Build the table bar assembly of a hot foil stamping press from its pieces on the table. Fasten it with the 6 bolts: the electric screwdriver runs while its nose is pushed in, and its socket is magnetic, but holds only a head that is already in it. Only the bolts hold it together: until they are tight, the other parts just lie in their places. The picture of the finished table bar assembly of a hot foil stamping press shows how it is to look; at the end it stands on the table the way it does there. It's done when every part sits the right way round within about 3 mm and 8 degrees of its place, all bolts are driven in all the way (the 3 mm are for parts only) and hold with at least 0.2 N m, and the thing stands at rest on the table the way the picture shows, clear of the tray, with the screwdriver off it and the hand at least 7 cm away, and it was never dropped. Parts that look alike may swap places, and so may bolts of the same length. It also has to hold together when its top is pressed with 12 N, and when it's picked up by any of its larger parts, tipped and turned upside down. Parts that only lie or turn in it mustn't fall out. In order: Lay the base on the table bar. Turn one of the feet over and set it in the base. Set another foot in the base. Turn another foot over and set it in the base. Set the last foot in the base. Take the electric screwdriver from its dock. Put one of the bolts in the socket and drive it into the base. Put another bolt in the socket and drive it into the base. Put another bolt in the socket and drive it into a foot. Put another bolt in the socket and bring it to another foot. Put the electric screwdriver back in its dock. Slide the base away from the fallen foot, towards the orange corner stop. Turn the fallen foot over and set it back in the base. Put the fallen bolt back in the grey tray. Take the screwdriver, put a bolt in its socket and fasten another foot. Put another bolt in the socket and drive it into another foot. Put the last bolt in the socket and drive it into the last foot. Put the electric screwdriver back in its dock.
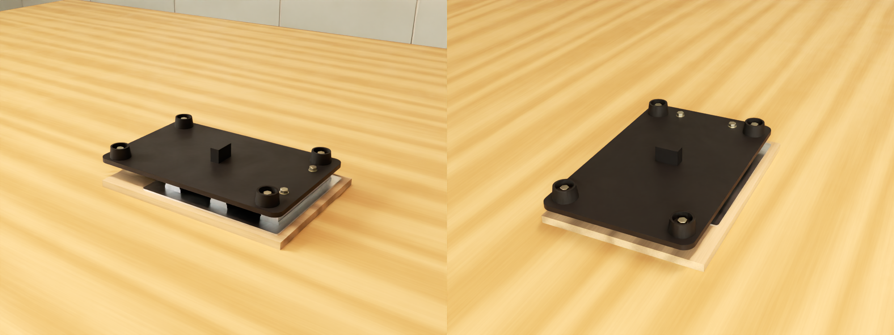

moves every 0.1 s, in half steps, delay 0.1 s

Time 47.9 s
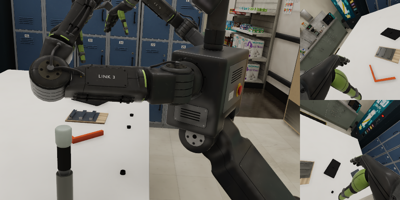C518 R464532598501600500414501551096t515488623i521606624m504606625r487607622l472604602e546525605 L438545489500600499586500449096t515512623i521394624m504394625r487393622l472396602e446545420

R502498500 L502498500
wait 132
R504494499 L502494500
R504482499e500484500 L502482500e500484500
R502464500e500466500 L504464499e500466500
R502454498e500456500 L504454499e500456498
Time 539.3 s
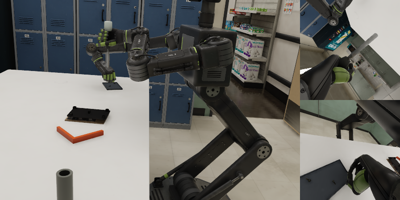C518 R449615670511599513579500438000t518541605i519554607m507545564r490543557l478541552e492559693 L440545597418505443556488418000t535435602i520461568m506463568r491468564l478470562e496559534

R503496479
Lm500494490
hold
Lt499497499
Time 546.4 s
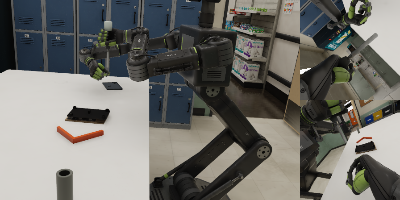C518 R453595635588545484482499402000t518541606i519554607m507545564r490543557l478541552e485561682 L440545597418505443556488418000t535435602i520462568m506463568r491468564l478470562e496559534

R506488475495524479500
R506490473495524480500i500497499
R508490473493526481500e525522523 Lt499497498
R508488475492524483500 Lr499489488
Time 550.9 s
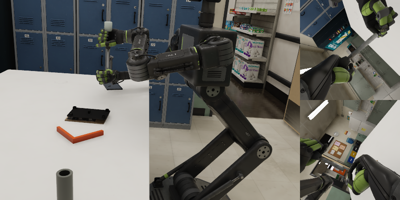C518 R456584605547472417413500451000t518540606i519553607m507545564r490543557l478541552e522596690 L440546597418505443556488418000t535435602i520462568m505463568r491468564l478469562e496559533

Li500493488
Lt499497498
Lr499489489
hold
Li501493488
hold
Lm501494490
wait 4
Ll500489487
Li502493488m500494490
Lt499497499
Ll499490486
L502500498e498492498
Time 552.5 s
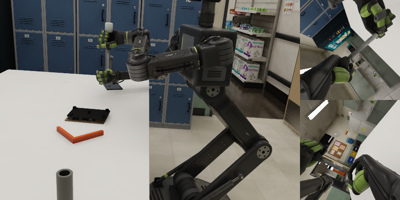C518 R456584605547472417413500451000t518540606i519553607m507545564r490543557l478541552e522596690 L441547597418505443556488418000t535435602i520461568m506463568r491468564l478469562e496559533

L502504498t498497498
L502506498e497490496
L504506497e497484494
L504504497r499489488l500489487e497484494
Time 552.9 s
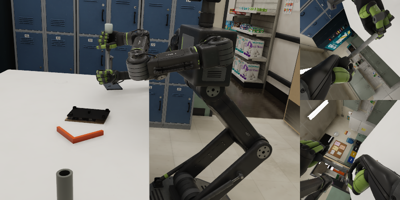C518 R456584605547472417413500451000t518540606i519553607m507545564r490543557l478541552e522596690 L441548597418505443556488418000t535435602i520462567m506463568r491468564l478470561e495556532

Le495484497
Li501493488
L502498500e496484501
L500498500e496478499
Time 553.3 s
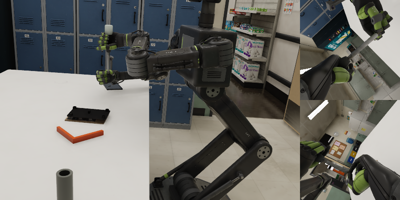C518 R456584605547472417413500451000t518540606i519553607m507545564r490543557l478541552e522597690 L441549597418505443556488418000t535435602i520462567m506463568r491468564l479470562e495555531

Le498480498
R504494497 Lr499489489e498482498
L503498495t499497497e498482498
L505500495
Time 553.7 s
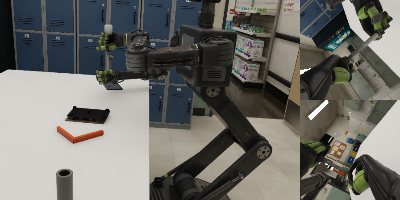C518 R456584605547472417413500451000t518540606i519553607m507545564r490543557l478541552e522597690 L441549597418505444556488418000t535435602i520462567m506463568r491468564l478470562e494550530

L506496497500500502500e500482498
L506498499
Ll499490487e498480502
L504500501t499498499
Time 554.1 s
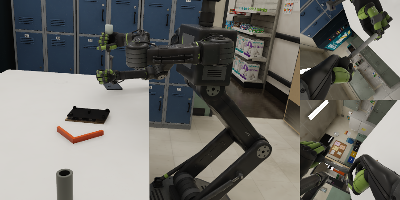C518 R456583605548471417413500450000t517540606i519553607m507545564r490543557l478541552e522595689 L441549597418505443556488418000t535434601i520462567m506463568r491468564l479470562e494546530

L504496501
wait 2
Li500493489
hold
Lm499494490
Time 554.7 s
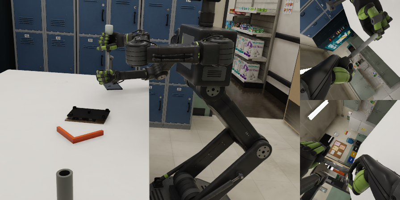C518 R456584605547471417413500451000t517540606i519553607m507545564r490543557l478541552e522596690 L441549597418505444556488418000t534434601i520461568m505463568r491468564l478470561e493545530

hold
Lm500494490l500489487
Li501493489
Lt499498499
hold
Lr499489490
L502498498i502493488
hold
L499500496
L499500496
L499498494
hold
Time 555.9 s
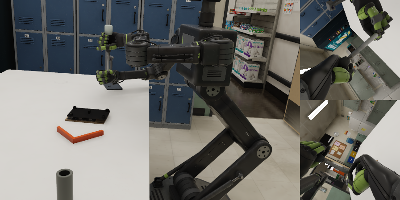C518 R456584605547471417413500451000t517540606i519553607m507545564r490543557l478541552e522596689 L441549597418505444555488418000t535435602i520462567m505463568r491468564l479469561e494545529

hold
Lr499489489
hold
Lt500498499
hold
Li501493489l499489488
hold
Lm501494490
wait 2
Rt501507496i501494496m500500501r500499501
Rt502512493i502489493 Lt499497499m500494490
Rt502515490i503486490m500500499r500500499
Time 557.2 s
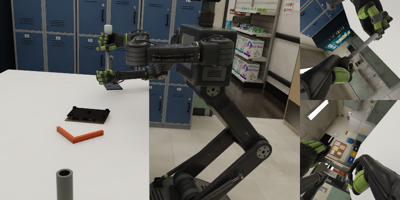C518 R456584605548471417413500450000t517540606i519553607m507545565r490542557l478541552e522596689 L440549597418506443556488418000t535435602i520461567m506463568r491468564l479469562e494545529

Rt503515490l500501499
Rt503516490i503485490 Li500493489l498490487
Rr500501499
Rm500501499 Lt499497497
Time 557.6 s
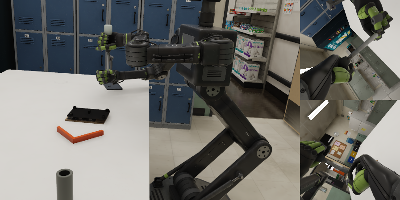C518 R456584605548471417413500450000t517541606i519553607m507545564r490542557l478542551e522596689 L440549597418506443556488418000t535435603i520461568m506463568r491468564l478469562e494545529

hold
L504498499l499490487
L506500501498500502500m500494490
L505504503t499498499i501493489
L502506502498500502500l500489488
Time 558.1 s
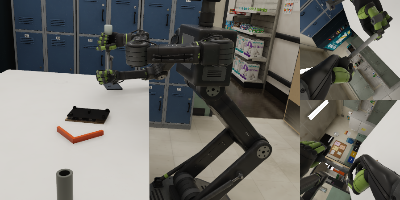C518 R456584605548471417413500450000t517541606i519554608m507545563r490543556l478542551e522596689 L441549597418505443556488418000t535434601i520461568m506463568r491468564l478469561e494545530

L502506500e498496502
Re498502502 L502506500
hold
Ll499490487
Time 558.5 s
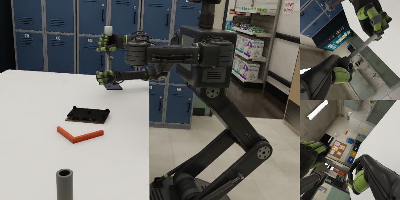C518 R456584605547471417413500451000t517541606i519554608m507545563r490543556l478542551e522597690 L441551597418505443556488418000t535435602i520461568m505463568r491468564l478469561e493544530

L504500497
L504494497500500500500i502493489
L504492497
L502494500
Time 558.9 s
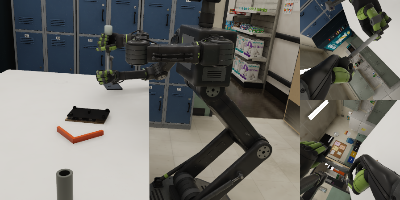C518 R456584605547471417413500451000t517541606i519553608m507545563r490543556l478542551e522596690 L441550597418506443556487418000t535435602i520462568m505463568r491468564l478469561e493544530

hold
L504496499
hold
hold
hold
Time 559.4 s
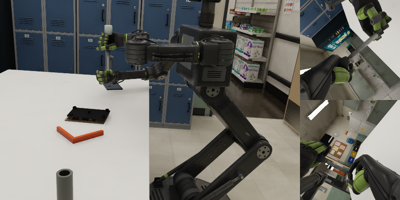C518 R456583605547472417413500451000t517541606i519553608m507545563r490543556l478542551e522596690 L441549597418505443556487418000t535435602i520462567m505463568r491468564l478469561e493543530

Rt503512492i503488492 Lr498489489
Rt502509494i502491494 Li501493489
Rt502507496i502493496 L502496500502500500500
Rt501505497i501494497
Rt501504497i500495497
Ri500496498 Lt498498499r499489489l500489488
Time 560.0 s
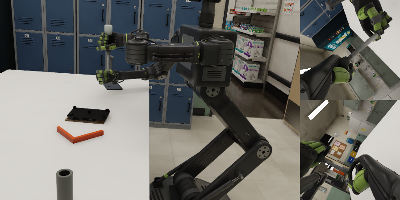C518 R456583605547472417413500451000t518541606i520553608m507545563r490543556l478542551e522596690 L441549597418505443556487418000t535435602i520462567m505463568r490468564l478469561e493543530

R504502497t501503498i501497498
R504508497m500499501r500500501
R504512497i500498499m500499502r500499501l501499501e508514487
R504514497m500499502r500499502l501499502
